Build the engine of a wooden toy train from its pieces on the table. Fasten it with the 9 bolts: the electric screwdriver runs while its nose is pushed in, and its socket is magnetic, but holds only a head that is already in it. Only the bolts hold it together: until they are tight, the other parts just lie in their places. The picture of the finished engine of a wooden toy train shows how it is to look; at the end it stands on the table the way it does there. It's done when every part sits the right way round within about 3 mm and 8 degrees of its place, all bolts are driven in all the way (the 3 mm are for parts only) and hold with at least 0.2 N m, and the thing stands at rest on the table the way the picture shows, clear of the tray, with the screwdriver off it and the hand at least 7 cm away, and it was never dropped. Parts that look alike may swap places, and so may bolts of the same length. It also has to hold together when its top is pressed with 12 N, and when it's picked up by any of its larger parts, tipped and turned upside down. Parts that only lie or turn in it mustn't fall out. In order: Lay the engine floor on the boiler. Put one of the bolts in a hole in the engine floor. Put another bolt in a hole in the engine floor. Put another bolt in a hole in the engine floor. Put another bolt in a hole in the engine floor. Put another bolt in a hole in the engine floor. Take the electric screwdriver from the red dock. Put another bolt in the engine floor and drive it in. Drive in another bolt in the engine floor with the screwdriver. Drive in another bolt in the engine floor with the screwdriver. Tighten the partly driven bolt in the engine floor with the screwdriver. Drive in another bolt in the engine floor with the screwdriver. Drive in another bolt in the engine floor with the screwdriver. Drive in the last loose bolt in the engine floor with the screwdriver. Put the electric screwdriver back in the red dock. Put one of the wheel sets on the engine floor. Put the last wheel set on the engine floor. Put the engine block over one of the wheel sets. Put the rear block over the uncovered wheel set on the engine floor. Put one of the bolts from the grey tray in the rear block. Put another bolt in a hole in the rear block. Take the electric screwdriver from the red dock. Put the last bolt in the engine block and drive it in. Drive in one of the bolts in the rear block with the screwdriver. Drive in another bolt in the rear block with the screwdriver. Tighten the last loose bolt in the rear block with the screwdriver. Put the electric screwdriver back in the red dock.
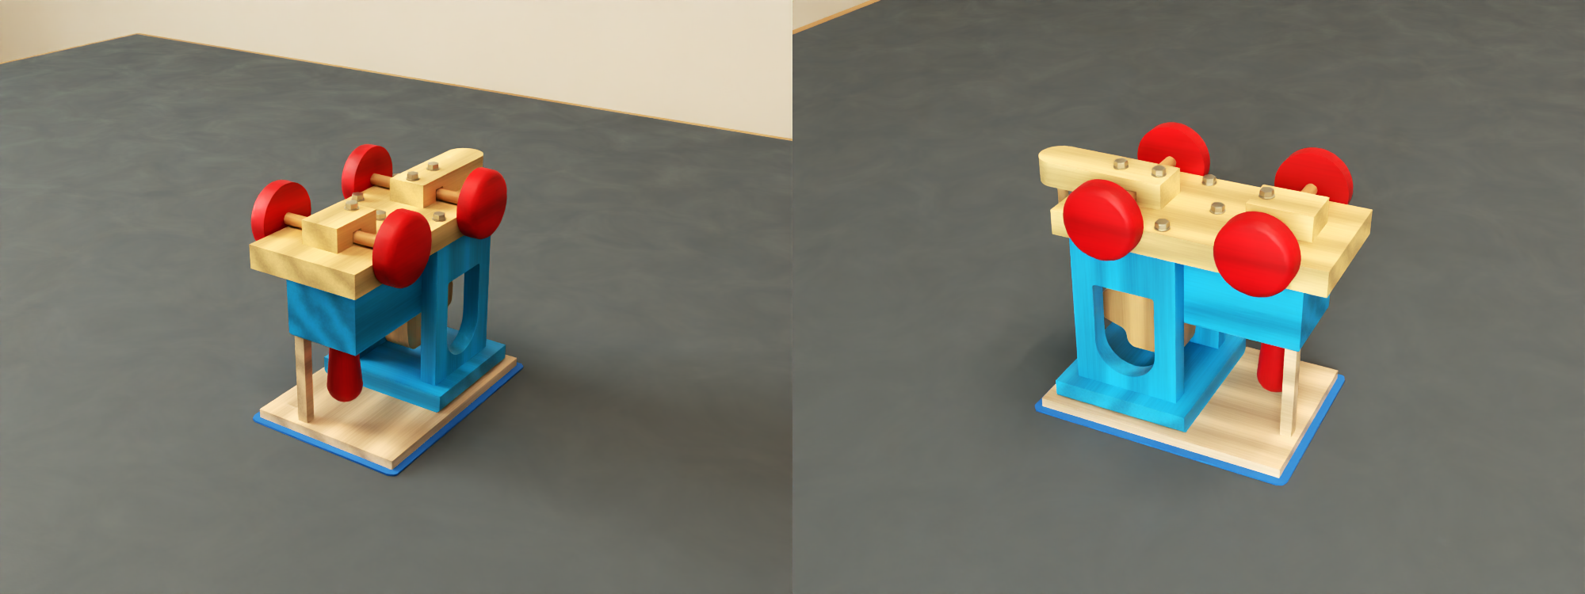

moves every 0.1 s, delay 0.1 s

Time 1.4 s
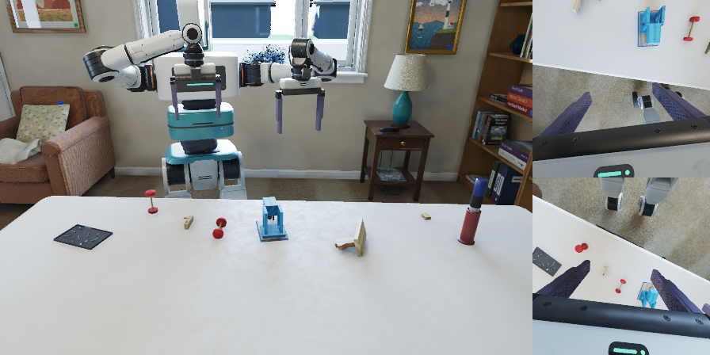C525 R438582554500600500597500525128e368537543 L524592551500600500403500475128e554549616

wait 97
R499500500 L499500498 B496500493
R495500499500502500500 L494500494500502500500 B490500482
R488500499500504500500 L487499489500504500500 B483500469
R483499499500504500500 L482499486500505500500 B477501458
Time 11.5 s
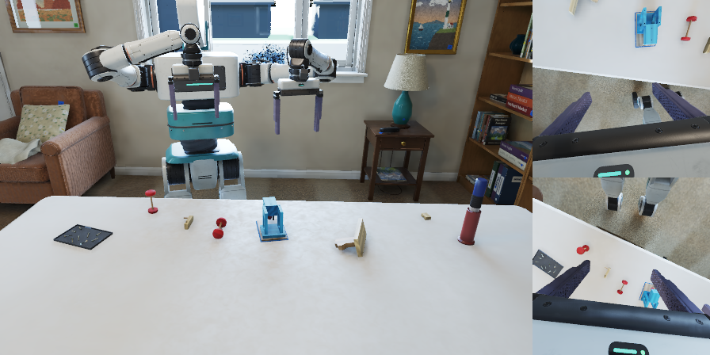C525 R433582556500600500598500519128e359538550 L519592548500600500402500480128e550548610

R482500499500505500500 L480500485500505500500 B471502448
R484500501500505500500 L481500486499504500500 B466502439
R485499502500504500500 L482499489499504500500 B462502432
R486499502500503500500 L483499492499504499500 B460502427
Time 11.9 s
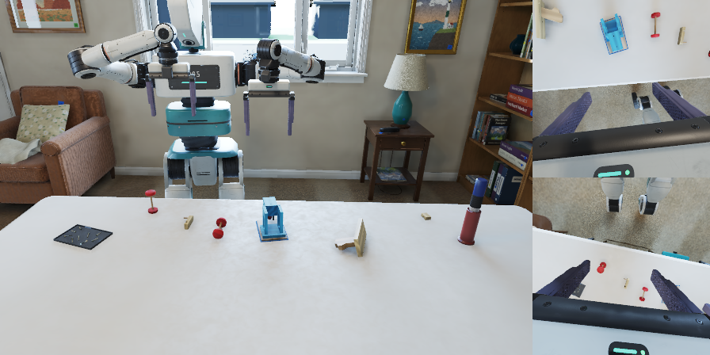C525 R408582569500600500600500496128e334538579 L490592541500600500400500504128e532548595

R490500502500503500500 L487500494500503499500 B458503425
R495500502 L492500496500502500500 B458503425
B460503427
R501500500 L502500500 B462503431
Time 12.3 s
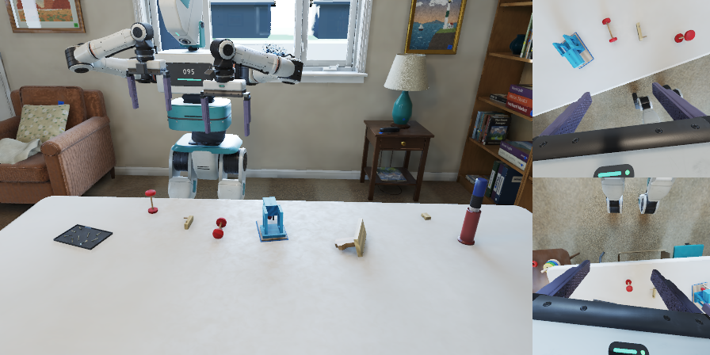C525 R385582594500600500595500470128e316539621 L456592546501600501405501531128e511547588

R504500497500499501500 L506501500499499501500 B465502437
R507500496500498501500 L511500501500497501500 B470502445
R509500495500497500500 L516500502500497500500 B476501455
R512500492500496500500 L520501501500496500500 B482501466
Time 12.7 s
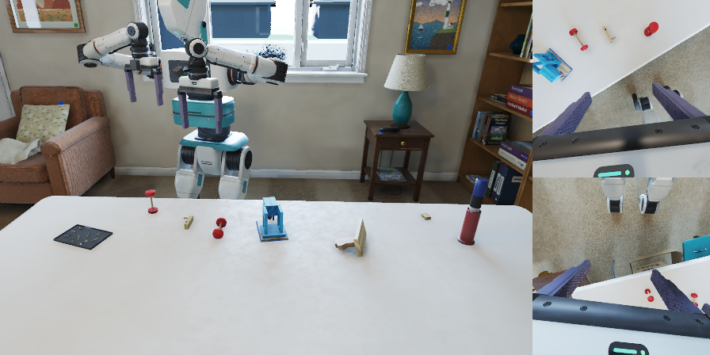C525 R376582614500600500589500455128e314539646 L439592555500600500410500544128e503548587

R514500491500495500500 L522501501500495500500 B488500479
R515500491500495500500 L525501501500495500500 B495500491
R515501490500495500500 L526501502501495500500 B499500502
R514501490500495500500 L524501502501495500500 B501500510
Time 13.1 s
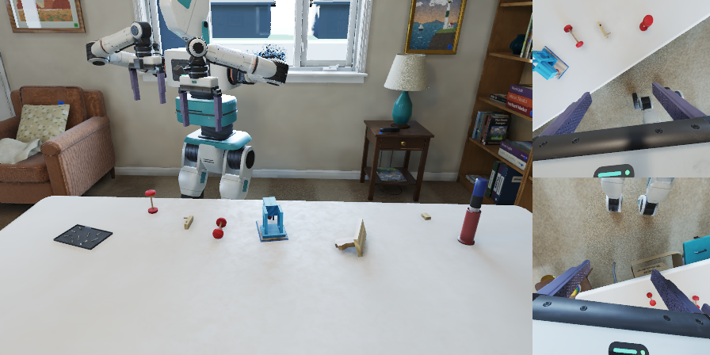C525 R378581619500600500589500455128e317538655 L441592560500600499411501545128e506549590

R513500492500496500500 L522500503500496500500 B500500518
R511500495500496500500 L519499504500496500500 B500500525
R511500496500496500500 L517499504500496500500 B500500532
R510500495500497500500 L515500503500497500500 B500500539
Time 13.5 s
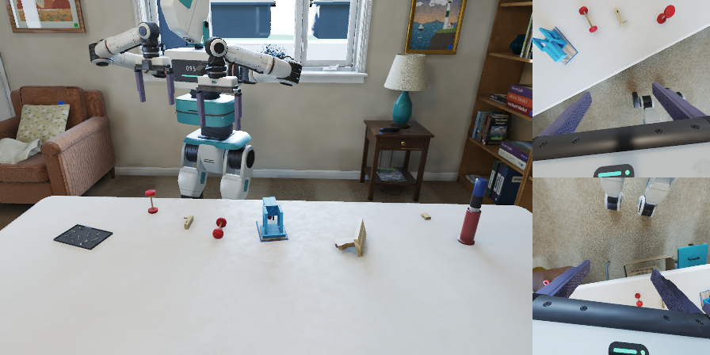C525 R388582613500600500594500466128e325538645 L458592562500600500406500534128e519550598

R510500496500497500500 L515501504501497500500 B499500546
R510500497500497500500 L515500505501497500500 B499500552
R509500498500497500500 L514500505500497500500 B500500557
R508500498499497500500 L512500505500497500500 B500500562
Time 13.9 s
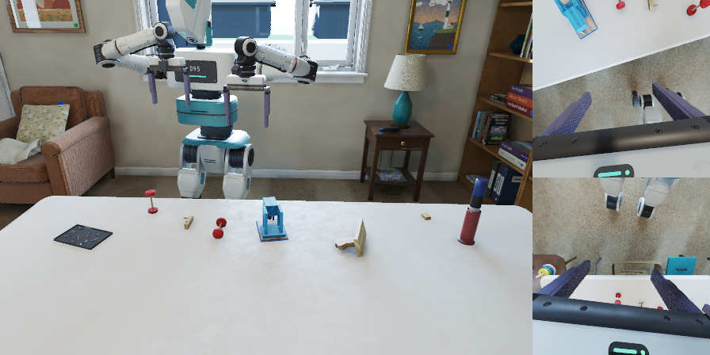C525 R407582607500600501599500487128e342538626 L486592572500600500401500513128e541551622

R508500498 L510500505500498500500 B500500567
R508500499500498500500 L510500506500498500500 B500500572
R507500500500498500500 L509500507500498500500 B500500576
R506500500500498500500 L507500506500498499500 B500500578
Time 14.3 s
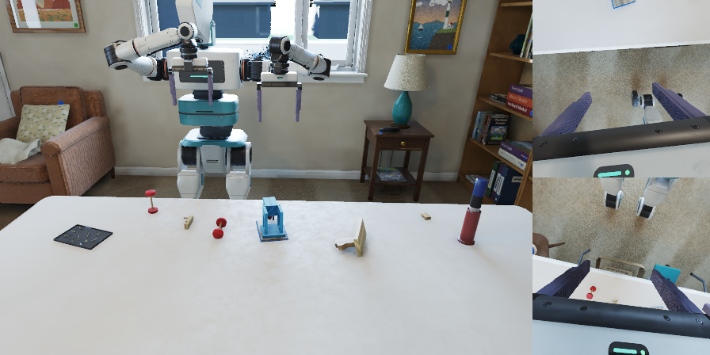C525 R427582605500600500600500508128e357537613 L512592587500600500400500492128e554551644

R505500501 L505499505 B500500580
R503500501500499499500 L504499504501499500500 B500500581
R502500501 L503500503 B500500582
R502500500500499500500 L501500502500499500500 B500500582
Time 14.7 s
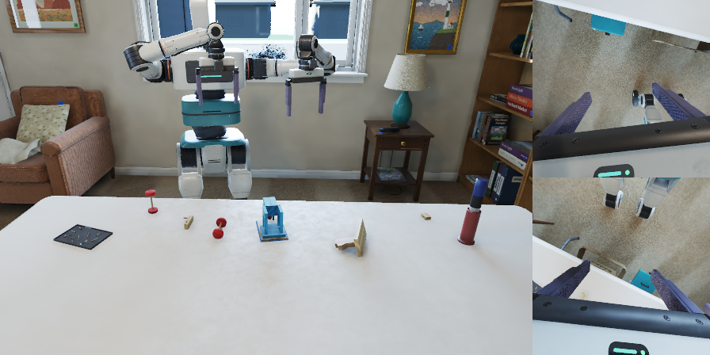C525 R455582609500600500593500537128e388537596 L541592618500600501407500462128e565552688

L500500501 B500500582
L500500500 B500500581
R499500500 L499500498 B500500578
R497500499 L498500497500501500500 B500500575
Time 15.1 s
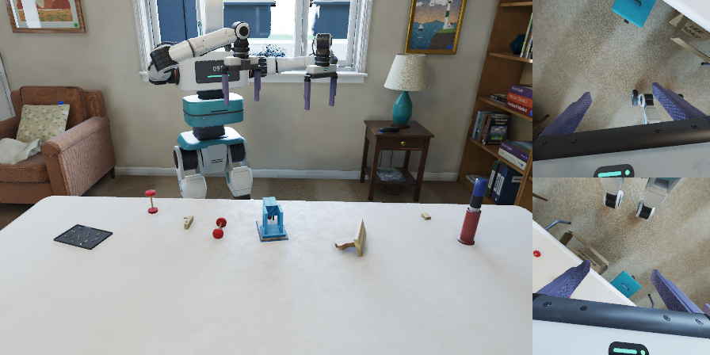C525 R474582617499600500582500558128e408537590 L556592645500600500418500442128e564552715

R496500498500501500500 L498500495 B500500572
R496500498500502500500 L498500494500501500500 B500500569
R496500497 L498500493500502500500e501495494 B500500564
R496500495500502499500 L499500491500502500500 B500500558
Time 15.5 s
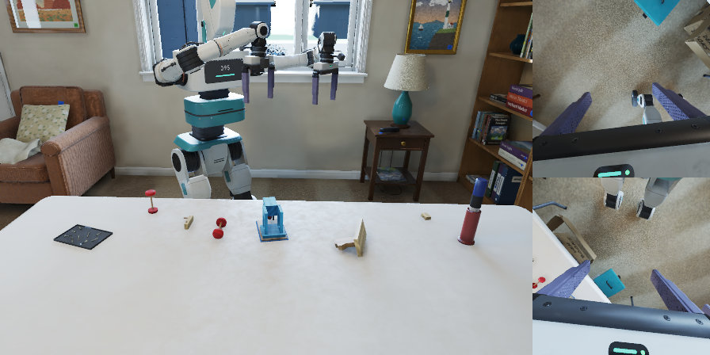C525 R491582630499600500566500575128e436537588 L564592676500600500434500425128e555551749

R495500494500503499500 L499500489500502500500 B500500552
R494500494500503500500 L498500488501503500500 B500500547
R494499494 L499500488500503500500 B500500541
R494500494500502500500 L499500487500503500500 B500500533
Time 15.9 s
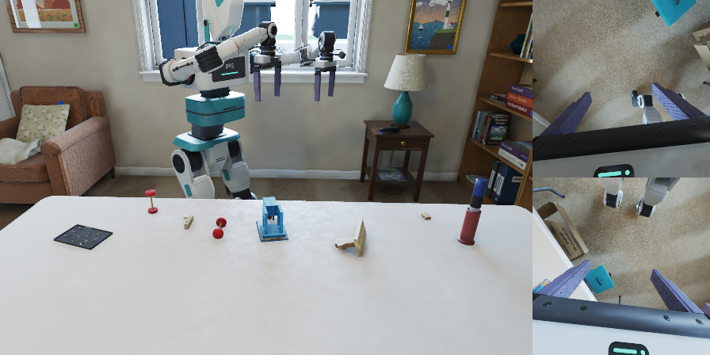C525 R499582638500600500557500582128e450537588 L566592693500600501443500418128e548550763

R494500493500503500500 L499500485500503500500 B500500526
R494500491500504500500 L499500484500503500500 B500500519
R493500491500503500500 L500500484500503500500 B500500511
R493500491500503500500 L500500484500503500500
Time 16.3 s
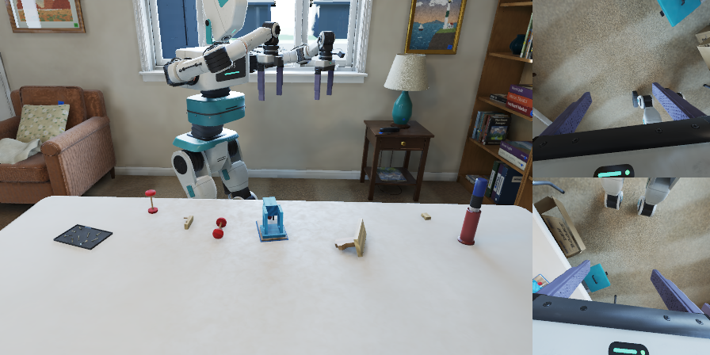C525 R500582640500600500555500584128e453537586 L566592697500600500445500416128e546550764

R493500491500504500500 L499500482500503500500 B506500493
R491500490500504500500 L499500480500504500500 B515499481
R491501487501505501500 L500501476500505500500 B525499469
R491501486501505501500 L499501474501505500500 B534499458
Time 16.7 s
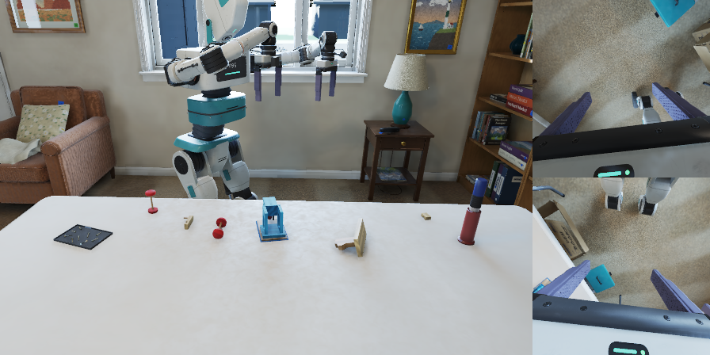C525 R498582632500600500562500578128e448538578 L568592681500600500438500422128e555549746

R490500489500505500500 L497500476500505499500 B542498448
R489500491500505500500 L496500478500505499500 B548497440
R490500491500504500500 L496500480500504500500e499495483 B554497433
R491501493500503501500 L496500484500504500500 B558496428
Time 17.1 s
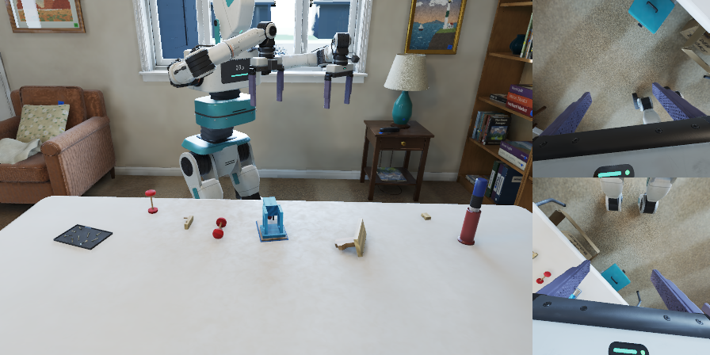C525 R496582608500600500577500563128e439538565 L575592642500600500423500436128e572548713

R493500496500503501500 L496500488500503500500 B559496425
R495500497500502500500 L496500491 B559496424
R496500499 L496500496499501500500 B559496426
R499500500 L499500500 B556496430
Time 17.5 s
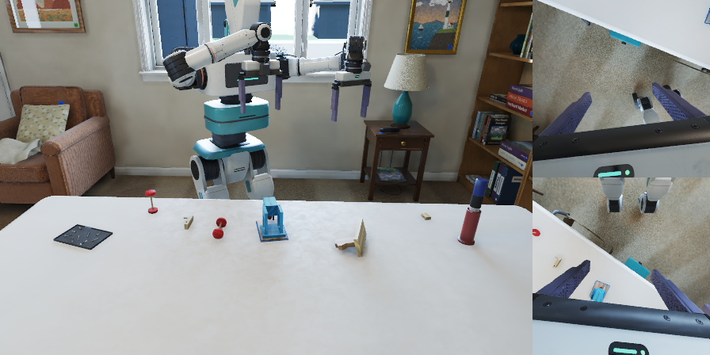C525 R489582573500600500593500538128e421539544 L575592581500600501408500462128e592547644

R502500501 L503500503500499500500 B552497435
R504499502500498500500e504496502 L505499507500498499500 B546497442
R507499502500497500500 L507499510499497499500 B539498451
R510499502500497500500 L510499513499497500500 B530499461
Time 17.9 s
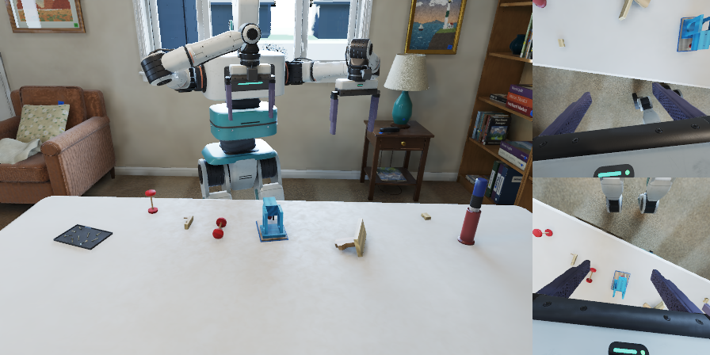C525 R481582548500600500598500521128e411538534 L568593542501600501402501479128e597548604

R513500503500496500500 L513499516500496500500 B521500473
R515500504500495500500 L516500518500495500500 B511500485
R515500503499495500500 L517499518500495500500
R514499503499495500500 L515499517500495500500
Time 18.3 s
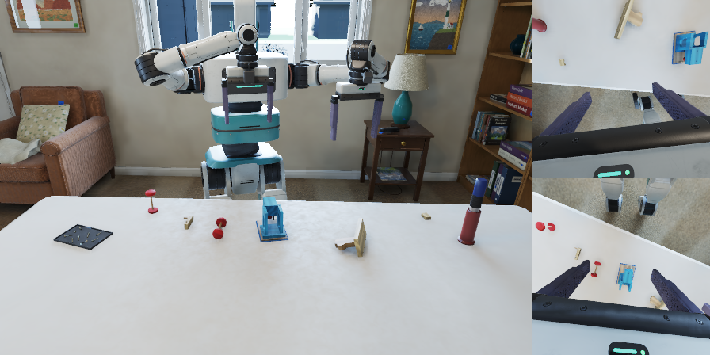C525 R483582540500600501598500520128e413538531 L569593534501600500402501479128e601549599

R511499502 L511499513
R506500500500498500500 L506500506500498500500
R502501500 L502501501
hold
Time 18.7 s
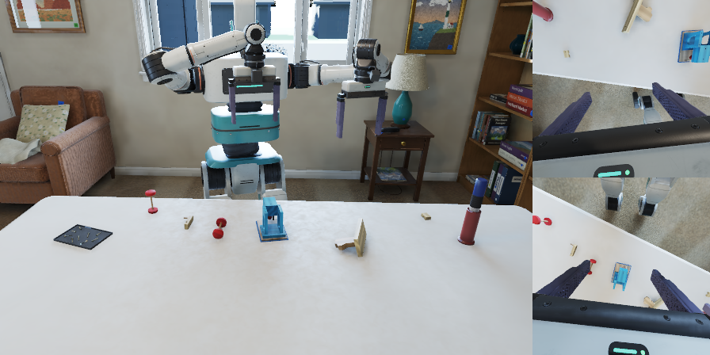C525 R487582542500600500597500525128e417538531 L573592539501600500403501475128e603549603

hold
hold
hold
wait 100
R499500500 L500501499500499500497
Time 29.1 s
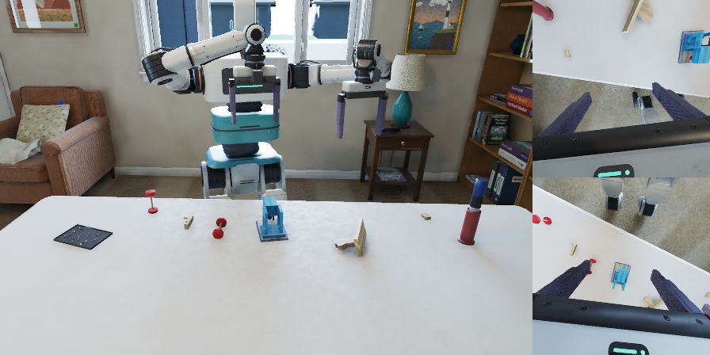C525 R487582542500600500597500525128e417538531 L573592539501600500403501475128e603549603

R494503497500501500500e491496501 L499504496498494500500e501497502
R486507494500502500500e480491503 L499509492496486500488
R474511490500504500500e467490506 L498515485494475500500e501500502
R464515487500506500500 L496521478492466501479
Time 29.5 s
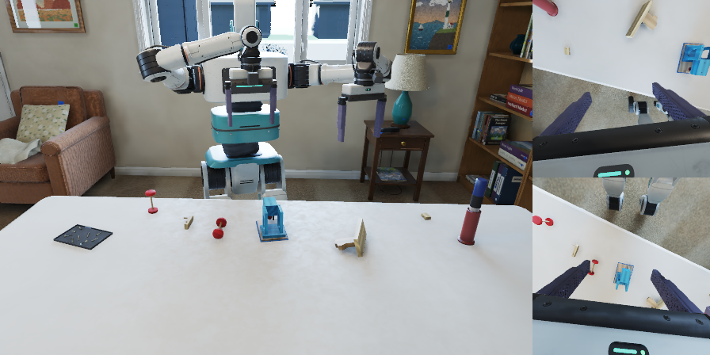C525 R480585539500600500598500522128e408535532 L573596535501600495411499454116e603549604

R458518485500507500500e456509505 L495523474490461502500
R457519484500507500500 L496525474488459504490
R456519484500506500500 L497526474488459506500
R456521484500507501500 L497527473488459508491
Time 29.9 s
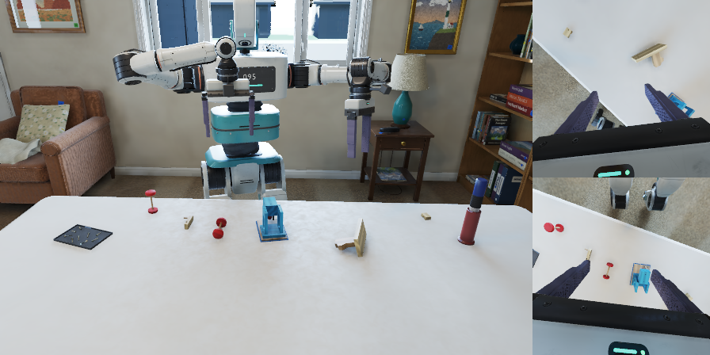C525 R462593532500600500599500512128e388541536 L571607524504598480454484413097e603553603

R456520483500507501500 L495526472487459509500
R457519483500507501497 L495525474487459510490
R458519484500507500500 L496525475487459512500
R458519485500507500500 L497525474486460514491
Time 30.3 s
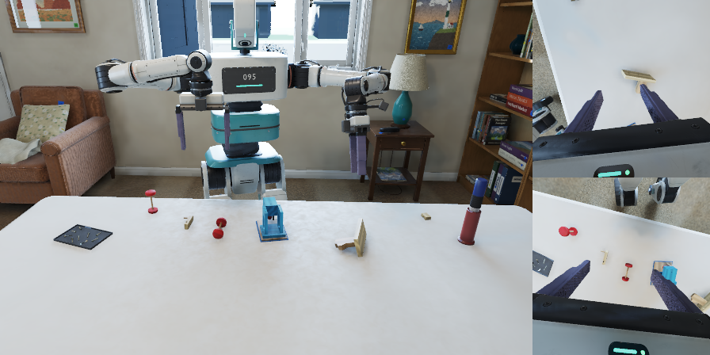C525 R443602525500600500600500501125e371548543 L569619512506594465517465408078e602560601

R458519486500507501500e470509523 L498525474486461516500
R458519486500507501500 L498524474486462517491
R457518485500507501500 L498524474486464518500
R457518484500507500500 L498525475487467517497e494519494
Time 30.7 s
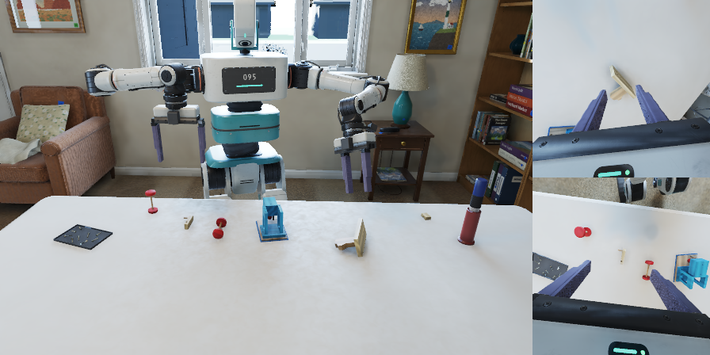C525 R424610518500600501600500490125e359553554 L568630500508587451571460442060e600568599

R457519484499507500500 L499524478490475514500
R456520483499507501500 L500523483493484510500
R456520483500507501500 L502523488496492505500
R456520483500507501497 L503522491
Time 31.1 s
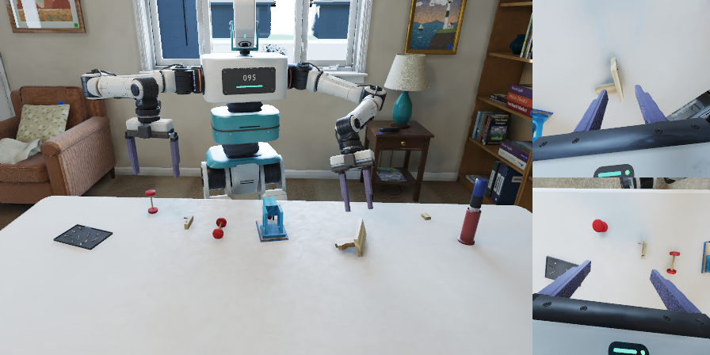C525 R405619511500600501598500480125e351557563 L568640493509582444589468468057e597575596

R456521483500507500507 L502516494
R457521484499507500500 L500510496
R457521483499507501500
R457520483499507501500e497500505
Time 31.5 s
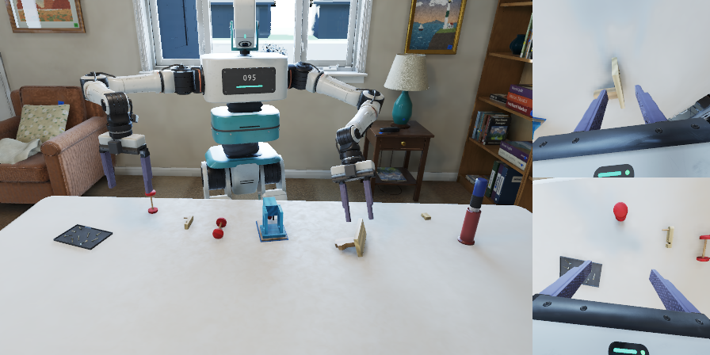C525 R386628504500600501595500469122e348559568 L568645491509582444589468468057e596578594

R458520484500507500500
R459519485499507500500
R458520485499507501500 L500501500
R457519485499507501503
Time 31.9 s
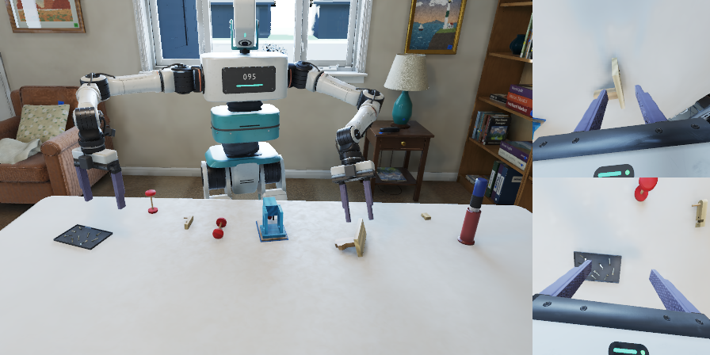C525 R367637497500600501591500459122e348560568 L568645491509582444589468468057e596577594

R458519485500506500500
R460518485500506501495
R470513488499505501500
R482508492499503501500
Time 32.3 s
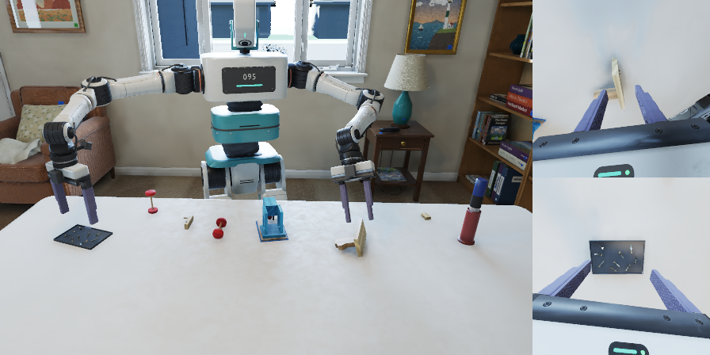C525 R350645491501600501587500451125e351562564 L568646491509582444589468468057e596577594

R492503496499501501505
hold
R500500500500500500500
hold
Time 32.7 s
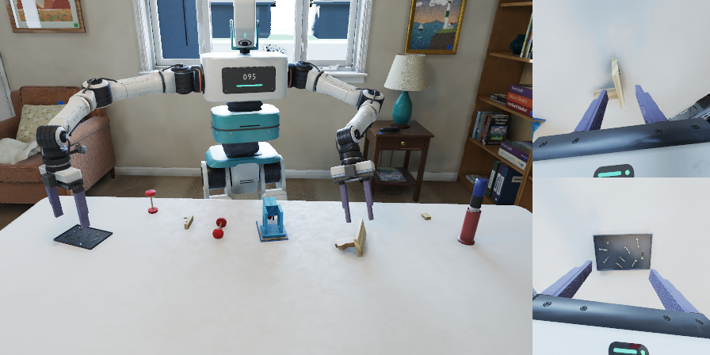C525 R348645490500600500587500451120e352563563 L568645491509582444589468468057e596577594

hold
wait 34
L500500500500500500495
L500502499
L499504497500500500484
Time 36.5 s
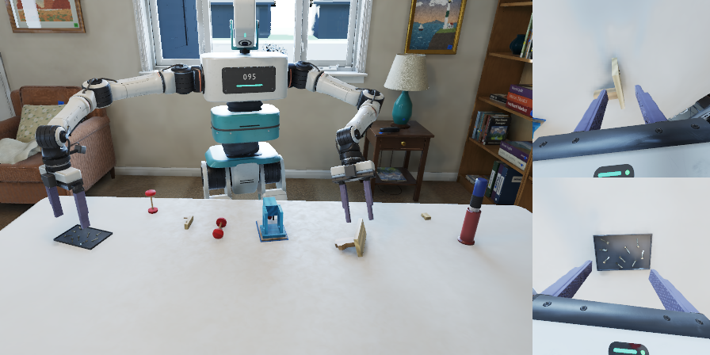C525 R348645490500600500587500451120e352563563 L568646490509582444589468468057e595577594

L499508495
L499510493500500500479
L499511493
L499512493500499500497
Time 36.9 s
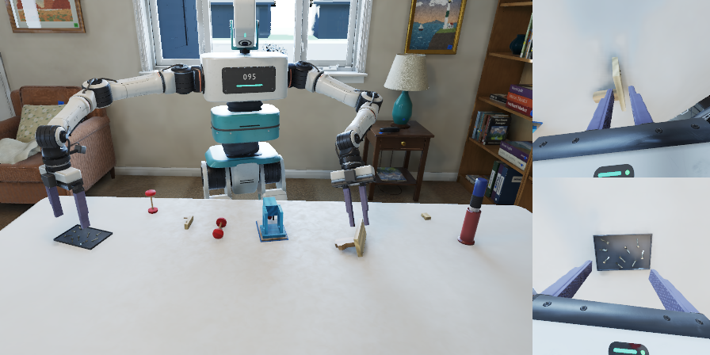C525 R348645490500600500587500451120e352563563 L568650488509582444589468468031e593579592

L499511493
L500509493
L501507494
L500506496
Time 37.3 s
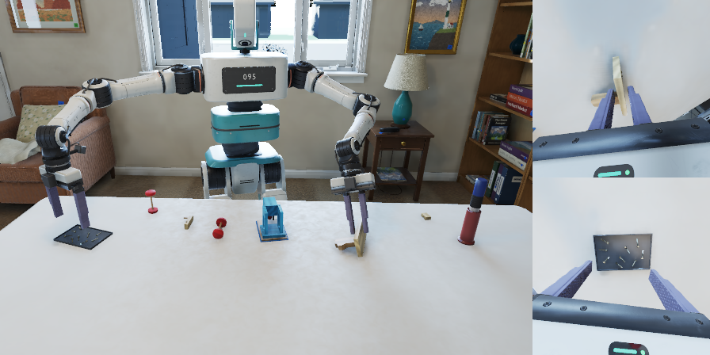C525 R348645490500600500587500451120e352563563 L568654485510582444589468469028e590581590

L500504497
L500503498
hold
hold
R500500499
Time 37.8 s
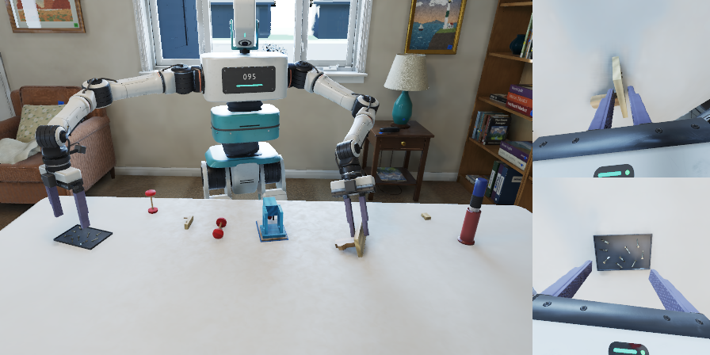C525 R348645490500600500587500451120e352563563 L568655484510582444589468469028e590582589

hold
L500502499500500500472
hold
hold
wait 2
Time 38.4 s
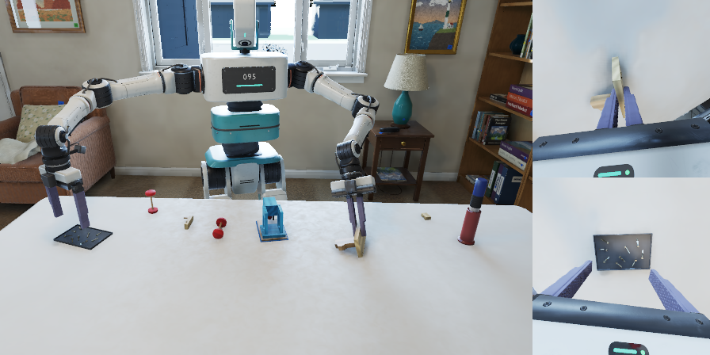C525 R348645490500600500587500451120e352563563 L568655484509582443589468469012e590582589

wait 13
L500499501
L500496501
L500487500500501499500
L499477500500502500500
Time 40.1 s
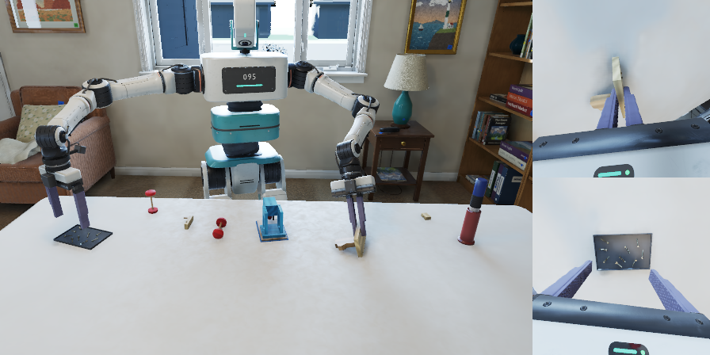C525 R348645490500600500587500451120e352563563 L568654484510582444589468469012e590581589

L496473504499508498500
L491474509497516495500
L485480515495525492500
L481489519493533490500
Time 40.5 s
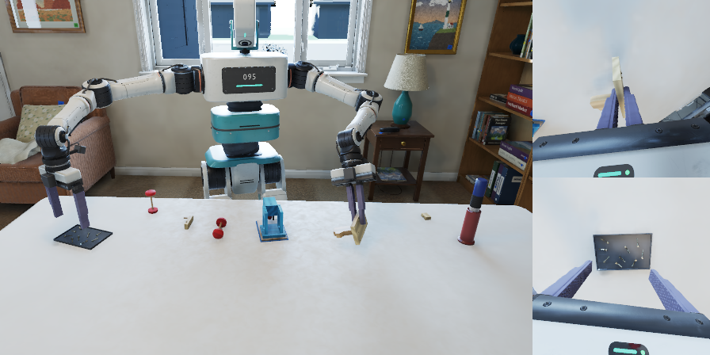C525 R348645490500600500587500451120e352563563 L565643487504580440580462455012e596576595

L479494521490536488500
L478494521488536486500
L478494522486536485500
L478494522485535485500e512489523
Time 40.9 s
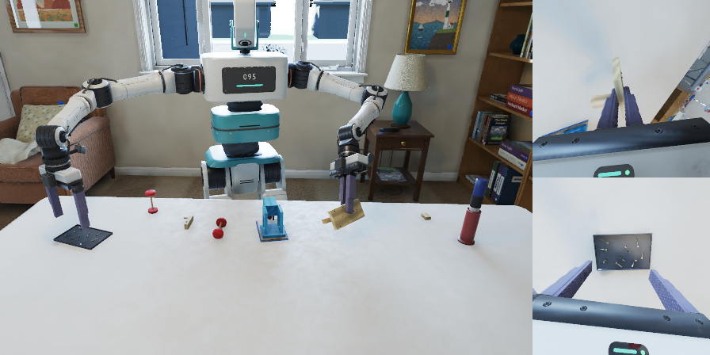C525 R348645490500600500587500451120e352563563 L556639496484571431538440430012e603574607

L478493523483533484500
L478492523480532484500
L477493524478531483500
L477493524477529483500
